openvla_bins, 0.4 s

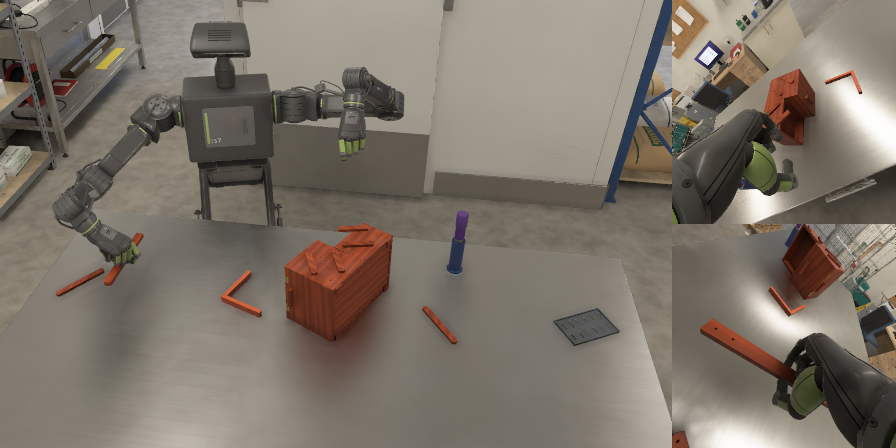R -595 112 1879, -1 80 60, 99 9 -10, 8, tips 17 31 106, 18 63 107, 6 45 63, -10 43 56, -22 42 50. L 27 -195 1949, -2 80 60, 11 -60 80, 19, tips 17 -23 107, 17 -71 108, 7 -44 74, -10 -40 66, -22 -39 59. Base. Camera 2090, 1 -80 -60

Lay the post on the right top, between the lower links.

128 123 124 128 128 128 0 128 128 128 128 128 128 128 128 128 128 128 128 128 128 128 128 128 128 128 128 128 50 128 128 128 128 128 128 128 128 128 128 128 128 128 128 128 128 128 128
